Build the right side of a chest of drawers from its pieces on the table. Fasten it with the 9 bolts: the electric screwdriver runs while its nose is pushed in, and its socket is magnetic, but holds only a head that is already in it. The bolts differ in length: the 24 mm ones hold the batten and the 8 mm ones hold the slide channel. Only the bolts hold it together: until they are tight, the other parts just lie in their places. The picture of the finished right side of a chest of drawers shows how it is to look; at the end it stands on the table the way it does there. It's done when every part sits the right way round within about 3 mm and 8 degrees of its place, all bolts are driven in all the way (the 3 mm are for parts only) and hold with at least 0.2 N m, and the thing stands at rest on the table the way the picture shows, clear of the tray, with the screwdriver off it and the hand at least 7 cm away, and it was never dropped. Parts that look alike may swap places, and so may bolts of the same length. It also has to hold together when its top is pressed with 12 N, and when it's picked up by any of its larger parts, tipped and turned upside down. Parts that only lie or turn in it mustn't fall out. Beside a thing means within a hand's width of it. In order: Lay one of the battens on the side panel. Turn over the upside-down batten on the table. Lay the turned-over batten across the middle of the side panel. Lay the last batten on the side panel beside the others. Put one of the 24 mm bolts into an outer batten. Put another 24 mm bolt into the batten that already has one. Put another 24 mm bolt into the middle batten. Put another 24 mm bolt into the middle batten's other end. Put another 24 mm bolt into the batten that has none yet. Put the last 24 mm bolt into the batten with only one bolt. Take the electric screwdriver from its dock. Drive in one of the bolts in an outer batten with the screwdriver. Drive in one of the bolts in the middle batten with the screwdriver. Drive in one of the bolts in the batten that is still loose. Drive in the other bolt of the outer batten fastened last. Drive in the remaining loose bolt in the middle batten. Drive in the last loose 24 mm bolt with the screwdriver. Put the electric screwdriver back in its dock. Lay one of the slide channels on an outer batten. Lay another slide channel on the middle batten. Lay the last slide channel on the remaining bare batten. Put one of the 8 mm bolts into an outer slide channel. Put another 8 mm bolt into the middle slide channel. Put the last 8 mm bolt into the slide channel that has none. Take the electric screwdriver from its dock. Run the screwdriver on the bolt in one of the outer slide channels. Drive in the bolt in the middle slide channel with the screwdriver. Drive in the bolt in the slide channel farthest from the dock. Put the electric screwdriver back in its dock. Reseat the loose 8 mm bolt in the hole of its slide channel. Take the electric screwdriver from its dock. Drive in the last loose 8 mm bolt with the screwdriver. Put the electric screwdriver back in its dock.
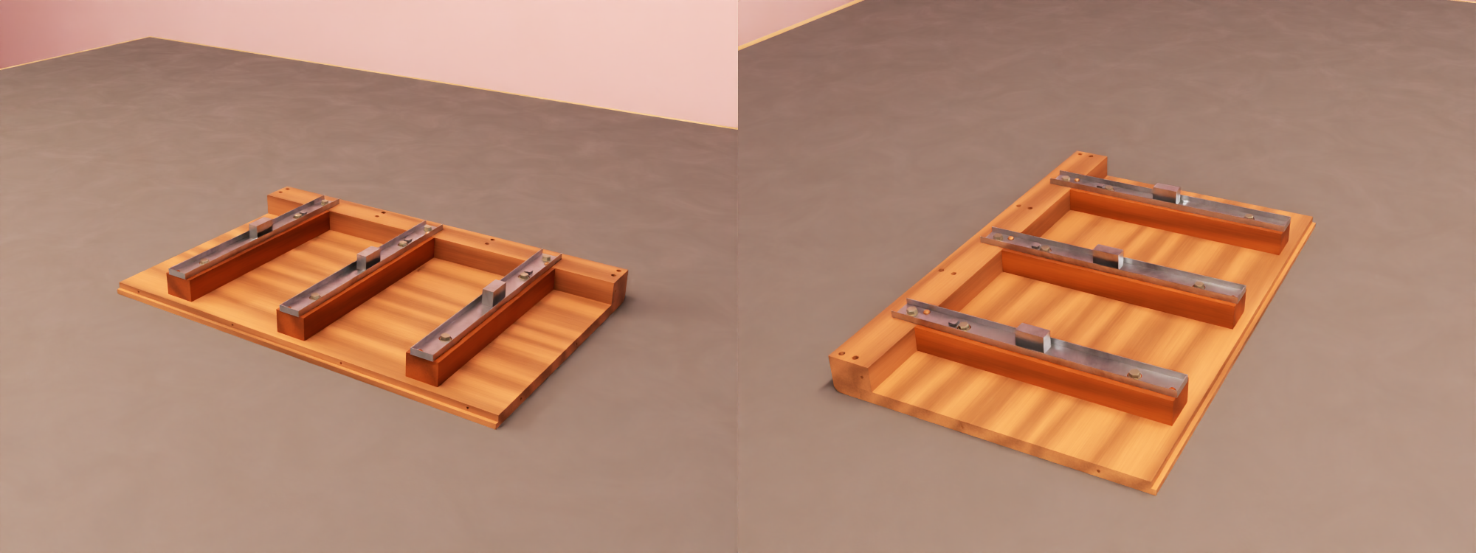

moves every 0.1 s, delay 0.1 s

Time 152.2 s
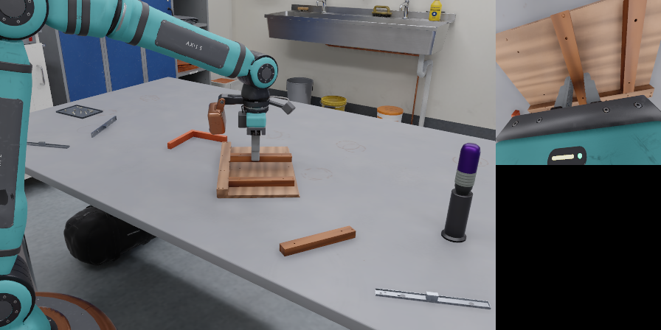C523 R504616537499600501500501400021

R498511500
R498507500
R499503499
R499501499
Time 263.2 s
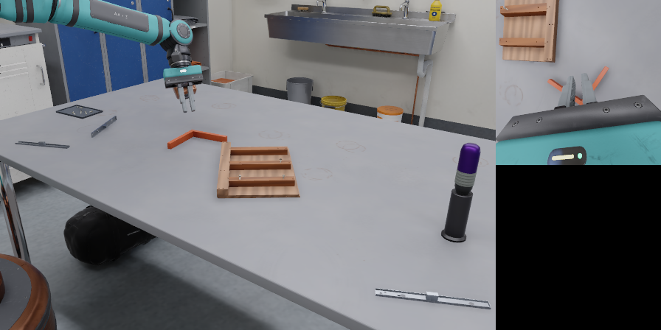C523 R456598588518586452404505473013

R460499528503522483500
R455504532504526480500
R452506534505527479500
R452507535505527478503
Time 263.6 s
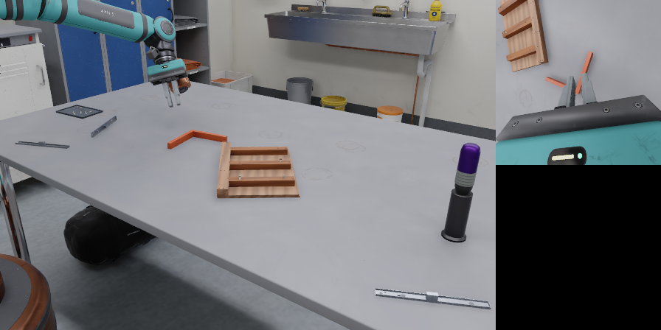C523 R445597596522584450403523495013

R452507535506527478500
R452507535506527478500
R452505534507526478500
R452505532507526478503
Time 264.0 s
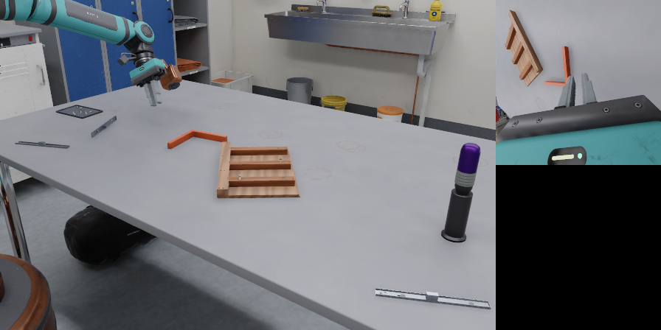C523 R428599609527580447416547528013

R451505532508526477503
R451505531508526477495
R450506531508525477500
R450506531509525477500
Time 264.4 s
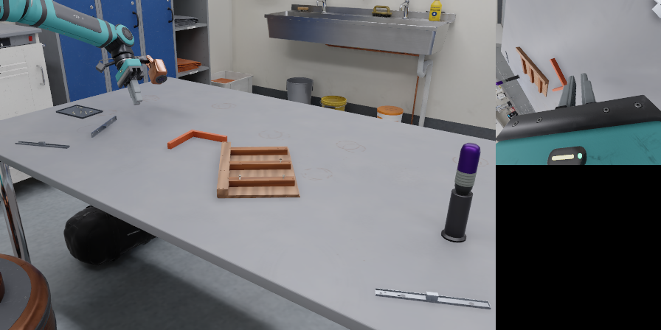C523 R409602622533576444449564558011

R450506531509524477500
R450505531510524476500
R449505531510524476500
R447505531511524476500
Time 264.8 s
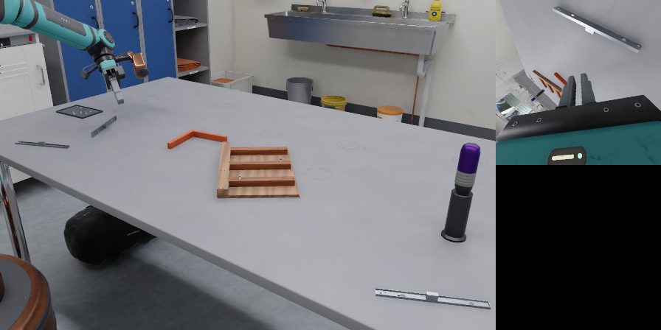C523 R392604633538572442488566574011

R446505531511523476500
R446505531511523476500
R447505531511522476500
R448506531512522476500
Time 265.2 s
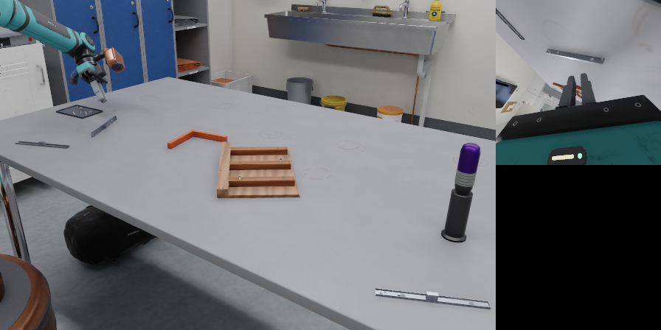C523 R373606644543568440528553580011

R446507531512521475500
R445507531512521475500
R445507532513521475500
R450507531513520477500
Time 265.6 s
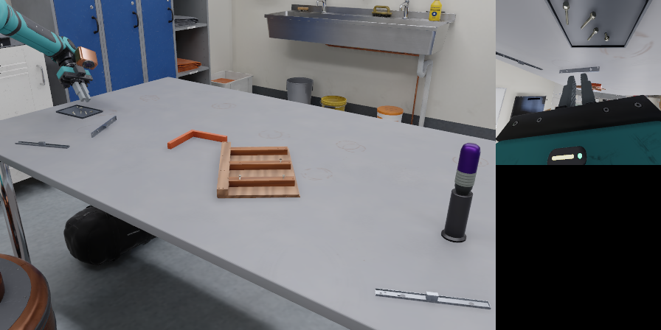C523 R354608656547563438561528575011

R456506526511517480500
R467509519508512485500
R480512511505507491500
R491514505
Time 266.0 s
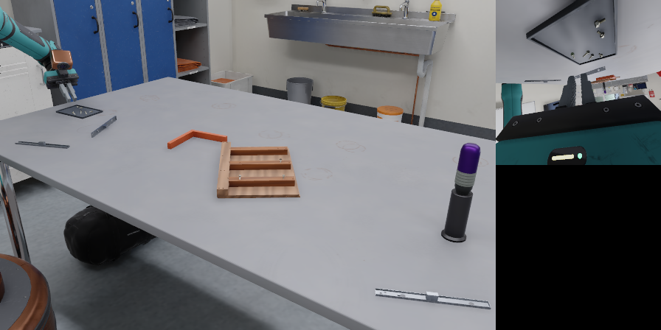C523 R340612665550559437577502564011

R497512501
R499508499
hold
hold
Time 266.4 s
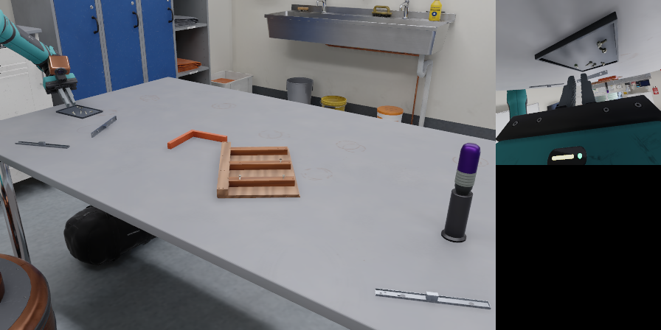C523 R338616666550559437578500562011

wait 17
R500499499
R501501498500501500500
R501503496
R502504495
R502504495501501499500
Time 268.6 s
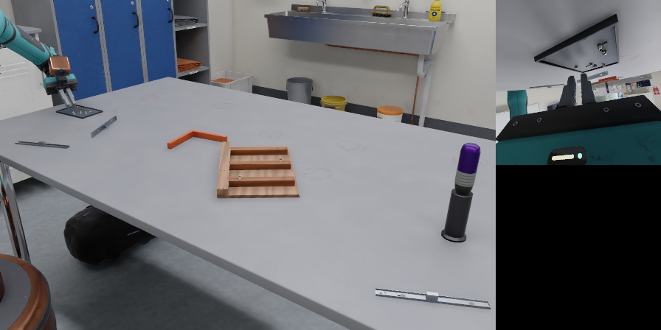C523 R339617665550559436579500562011

R502504496
R502504496
R502504496
R502504496
